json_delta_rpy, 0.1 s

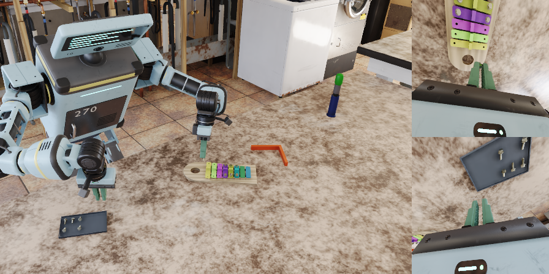R 530 -192 87, -22 12 -97, -57 -82 3, 10. L 554 211 104, 14 -17 -98, 71 -67 22, 7. Base. Camera 1482 -535 915, -66 54 -53, 62 78 3

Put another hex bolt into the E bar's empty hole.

{"right": {"position": {"x": -4.2, "y": -19.7, "z": -6.2}, "rotation": {"roll": -1.9, "pitch": -1.5, "yaw": 1.5}}, "left": {"position": {"x": 1.3, "y": 15.9, "z": -5.1}, "rotation": {"roll": 1.9, "pitch": 1.8, "yaw": 0.5}, "grip": 0.00}}
